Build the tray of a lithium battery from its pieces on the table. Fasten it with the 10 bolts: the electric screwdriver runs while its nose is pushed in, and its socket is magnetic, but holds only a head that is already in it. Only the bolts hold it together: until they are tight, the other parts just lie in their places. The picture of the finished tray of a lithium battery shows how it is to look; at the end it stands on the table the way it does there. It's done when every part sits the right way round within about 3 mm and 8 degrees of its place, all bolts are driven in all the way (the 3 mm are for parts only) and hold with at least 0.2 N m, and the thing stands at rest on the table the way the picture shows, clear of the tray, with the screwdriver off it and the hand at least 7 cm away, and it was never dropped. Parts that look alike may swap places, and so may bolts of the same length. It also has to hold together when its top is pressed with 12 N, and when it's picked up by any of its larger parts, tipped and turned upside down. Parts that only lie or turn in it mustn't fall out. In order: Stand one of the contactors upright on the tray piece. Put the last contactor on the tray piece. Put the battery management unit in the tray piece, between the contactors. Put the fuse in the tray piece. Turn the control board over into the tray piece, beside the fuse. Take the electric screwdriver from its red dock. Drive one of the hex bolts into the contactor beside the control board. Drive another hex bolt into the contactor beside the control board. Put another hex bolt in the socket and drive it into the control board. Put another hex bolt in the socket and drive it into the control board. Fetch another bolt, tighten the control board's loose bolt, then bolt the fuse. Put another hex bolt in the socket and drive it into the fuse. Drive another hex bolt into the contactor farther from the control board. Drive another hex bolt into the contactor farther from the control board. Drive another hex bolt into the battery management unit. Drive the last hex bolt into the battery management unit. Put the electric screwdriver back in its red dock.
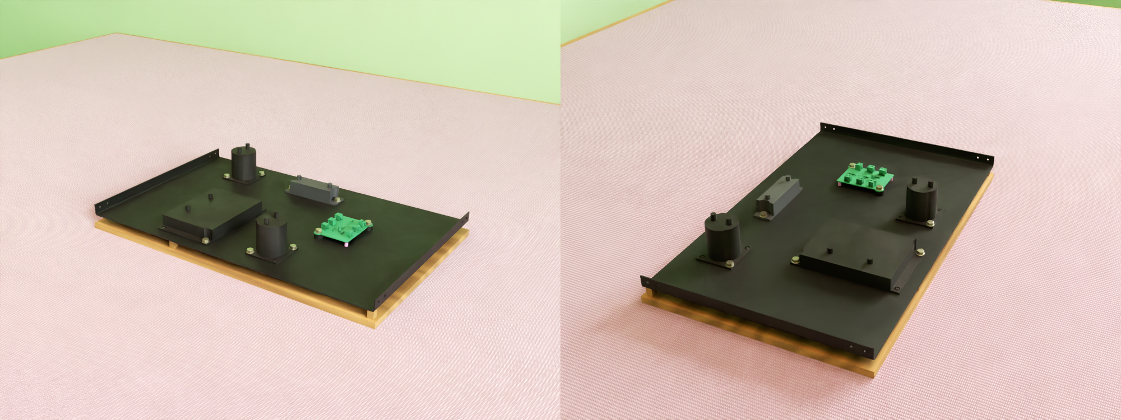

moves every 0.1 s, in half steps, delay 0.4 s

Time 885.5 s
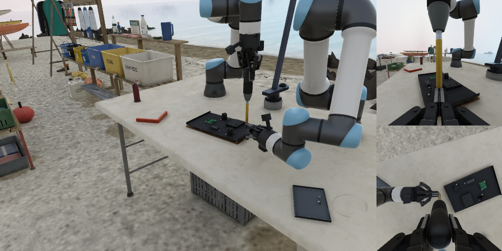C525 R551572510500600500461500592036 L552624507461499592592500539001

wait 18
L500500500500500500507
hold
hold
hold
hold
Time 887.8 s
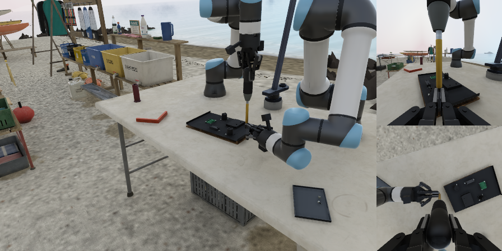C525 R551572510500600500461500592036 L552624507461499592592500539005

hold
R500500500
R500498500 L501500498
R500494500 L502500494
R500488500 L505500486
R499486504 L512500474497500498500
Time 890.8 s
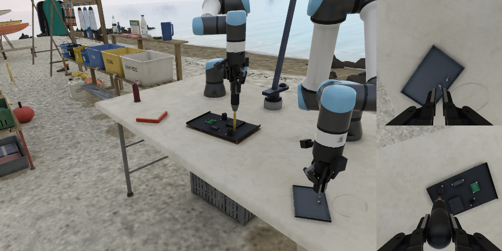C525 R542591531500600500461500592036 L587634414499600503594500533011

hold
hold
hold
hold
hold
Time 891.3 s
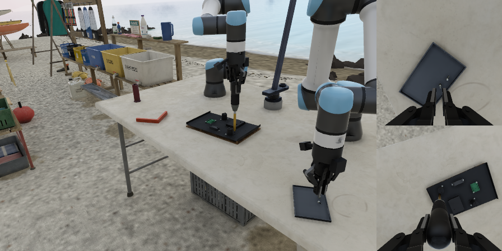C525 R542591531500600500461500592036 L587635414499600500594500533011

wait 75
L500504500
R497500500 L500512500500498500500
R496502499 L503518500500494500500
R496502499 L503524500500492500500
R498504499 L502524501500494500500
R498504499 L500520503500496500500
R500504500 L500514500
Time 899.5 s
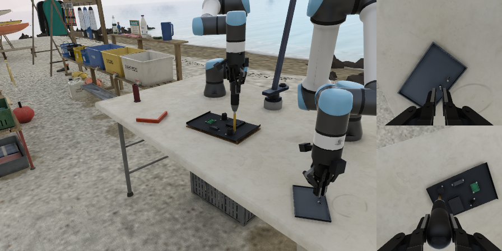C525 R541591531500600500461500592036 L587637414499600501594500534011

R500502500 L500512500500498500500
L500510500
L500506500
L500504500
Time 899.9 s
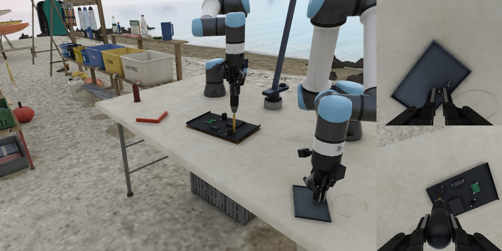C525 R541592531500600500461500592036 L587642415499600501592500538011

hold
hold
hold
hold
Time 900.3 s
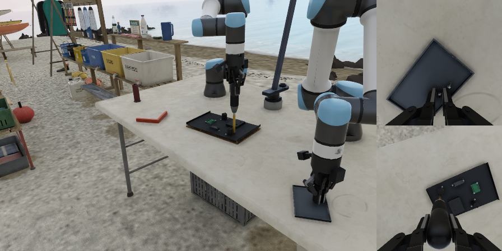C525 R541592531500600500461500592036 L587643415499600501592500539011

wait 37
L500500500500500500489
R500498500
R499494502
R497492500
hold
L498500499
L496500499
R500500500 L492498501
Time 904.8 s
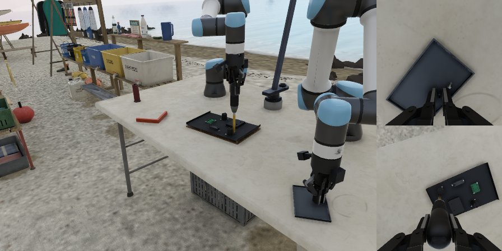C525 R541592531501600500461500592036 L587644415499600501592500539010

R499502502 L489498502
R499504502 L489500502
R498502499 L492502501
L496500502
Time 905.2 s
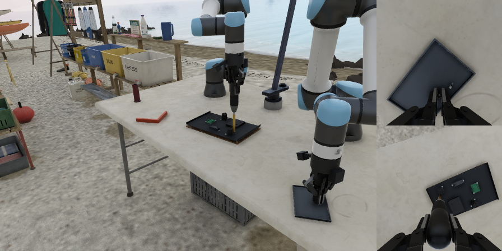C525 R541592531501600500461500592036 L586643415499600501592500539006

L499500502500500500514
L500500500500500500504
hold
hold
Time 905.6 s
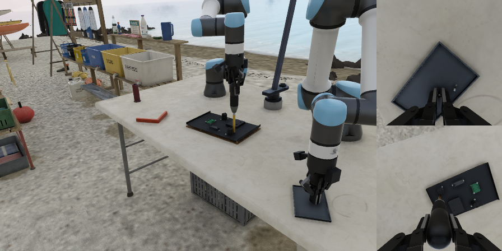C525 R541592531501600500461500592036 L584644415499600501592500539006

hold
hold
L501500498
L502500494
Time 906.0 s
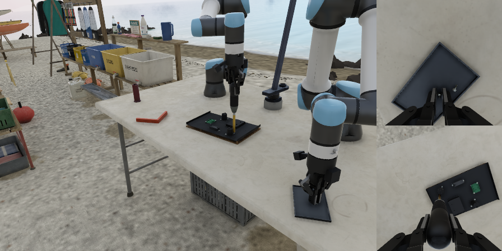C525 R541592531501600500461500592036 L584643415499600501592500539010

L503500492
L504500491
L504500488
L504500488
L503500492
L502500497
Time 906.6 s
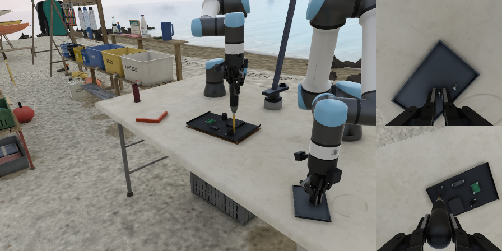C525 R541592531501600500461500592036 L585644414499600501592500539010

hold
hold
hold
hold
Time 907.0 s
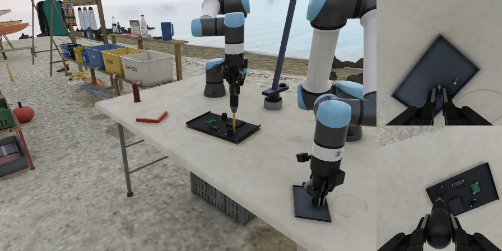C525 R541592531501600500461500592036 L586643412499600501592500539010

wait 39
R500500500 L500500500500500500490
R500496500
R499494502
R497492500
hold
hold
R497498500 L500500500500500500507
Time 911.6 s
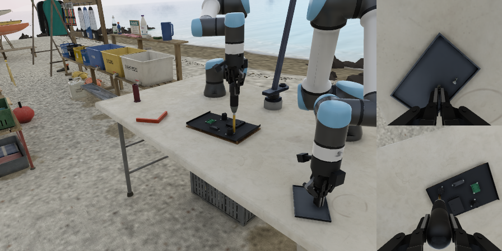C525 R541592531501600500461500592036 L586644412499600501592500539001

R497502500
hold
R500504500
hold
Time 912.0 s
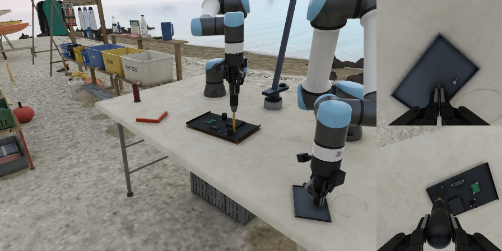C525 R540592531501600500461501592036 L586644412499600501592500539002

hold
hold
hold
hold
